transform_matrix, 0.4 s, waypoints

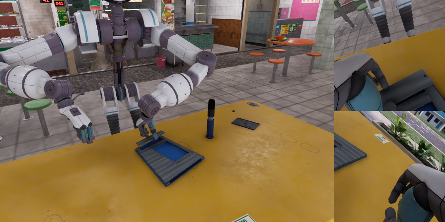R 602 -334 930, 0 0 -100, 94 34 0, 2, tips 24 42 133, 27 75 135, 9 54 93. L 517 -5 804, 13 19 -97, 93 33 19, 19, tips 25 -31 134, 25 -85 135, 9 -56 79. Base. Camera 1529 -368 1458, -83 38 -42, 43 90 -3
right matrix: -0.343 0.939 -0.003 0.602 0.939 0.343 0.001 -0.334 0.002 -0.002 -1.000 0.930; gripper: 0.002; thumb: 0.024 0.042 0.133; index: 0.027 0.075 0.135; middle: 0.009 0.054 0.093
left matrix: -0.353 0.926 0.133 0.517 0.926 0.326 0.190 -0.005 0.133 0.190 -0.973 0.804; gripper: 0.019; thumb: 0.025 -0.031 0.134; index: 0.025 -0.085 0.135; middle: 0.009 -0.056 0.079
base: 0.000 0.000 0.000

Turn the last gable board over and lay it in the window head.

right matrix: -0.343 0.939 -0.002 0.602 0.939 0.343 0.002 -0.333 0.003 -0.001 -1.000 0.930; thumb: 0.024 0.043 0.133; index: 0.026 0.074 0.135
left matrix: -0.345 0.930 0.129 0.516 0.928 0.317 0.195 -0.005 0.140 0.187 -0.972 0.785; gripper: 0.004; thumb: 0.025 -0.038 0.131; index: 0.026 -0.078 0.133
